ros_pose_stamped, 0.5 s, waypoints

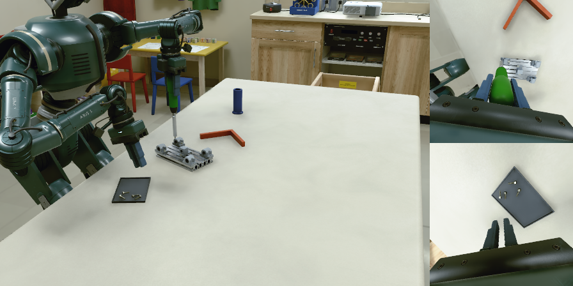R 391 -187 95, 35 -2 -94, -92 20 -34, 12. L 348 131 218, 0 0 -100, 87 -50 0, 36. Base. Camera 1052 -1245 682, -34 85 -39, 93 37 -1
right_pose: {position: {x: 0.3910, y: -0.1870, z: 0.0950}, orientation: {x: -0.622, y: 0.763, z: -0.118, w: 0.131}}
right_gripper: {position: 0.0118}
left_pose: {position: {x: 0.3475, y: 0.1306, z: 0.2182}, orientation: {x: -0.865, y: -0.501, z: -0.001, w: 0.001}}
left_gripper: {position: 0.0362}
base: {forward: 0.0000, left: 0.0000, turn_left: 0.000}

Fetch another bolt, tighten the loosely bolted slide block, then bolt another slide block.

right_pose: {position: {x: 0.3671, y: -0.2109, z: 0.0810}, orientation: {x: -0.448, y: 0.893, z: -0.021, w: 0.026}}
left_pose: {position: {x: 0.3473, y: 0.1304, z: 0.2194}, orientation: {x: -0.866, y: -0.501, z: -0.001, w: 0.000}}
left_gripper: {position: 0.0262}
